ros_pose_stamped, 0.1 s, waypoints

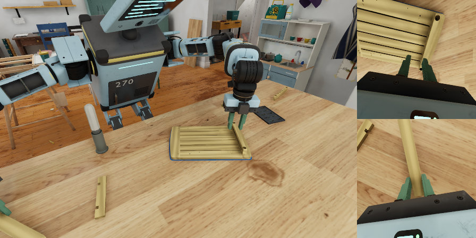R 557 -557 54, 34 23 -91, 58 -82 1, 27. L 660 171 99, -3 -3 -100, 57 82 -4, 30. Base. Camera 1020 -321 506, -70 46 -55, 56 83 -1
right_pose: {position: {x: 0.5568, y: -0.5571, z: 0.0536}, orientation: {x: -0.932, y: -0.296, z: -0.199, w: 0.059}}
right_gripper: {position: 0.0268}
left_pose: {position: {x: 0.6597, y: 0.1711, z: 0.0985}, orientation: {x: -0.300, y: -0.954, z: 0.019, w: 0.009}}
left_gripper: {position: 0.0295}
base: {forward: 0.0000, left: 0.0000, turn_left: 0.000}

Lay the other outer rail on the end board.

right_pose: {position: {x: 0.5541, y: -0.5455, z: 0.0680}, orientation: {x: -0.934, y: -0.295, z: -0.194, w: 0.061}}
right_gripper: {position: 0.0151}
left_pose: {position: {x: 0.6557, y: 0.1520, z: 0.1099}, orientation: {x: -0.304, y: -0.952, z: 0.038, w: 0.018}}
left_gripper: {position: 0.0301}
base: {forward: 0.0001, left: -0.0003, turn_left: 0.000}
